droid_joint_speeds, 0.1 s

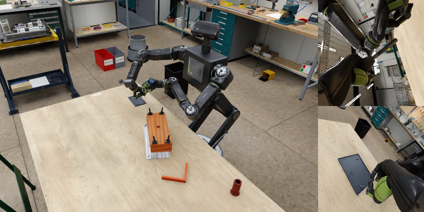R joints 86 34 -106 79 103 -109 -160, 432 -256 59, -3 -1 -100, -90 -44 3, 1, tips 17 35 107, 18 59 108, 7 44 74, -10 40 66, -22 39 60. L joints 52 6 -82 115 -35 -85 5, 474 -85 224, 92 32 -21, -37 88 -31, 0, tips 16 -43 124, 17 -53 123, 6 -42 78, -10 -38 75, -23 -36 72. Torso joints 368. Base. Camera 1193 1204 1103, -45 -69 -56, -84 54 2

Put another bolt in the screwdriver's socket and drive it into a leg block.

[-0.09, -0.11, -0.08, -0.07, -0.15, 0.07, -0.14, 0.99, 0.000, 0.000, 0.000, 0.000, 0.000, 0.000, 0.000, 0.000, 0.000, 0.000, 0.000, 0.000, 0.000, 0.000, 0.000, -0.01, 0.00, -0.01, -0.01, -0.01, 0.01, 0.01, 1.00, 0.000, 0.000, 0.000, 0.000, 0.000, 0.000, 0.000, 0.000, 0.000, 0.000, 0.000, 0.000, 0.000, 0.000, 0.000, 0.004, 0.000, 0.000, 0.00]
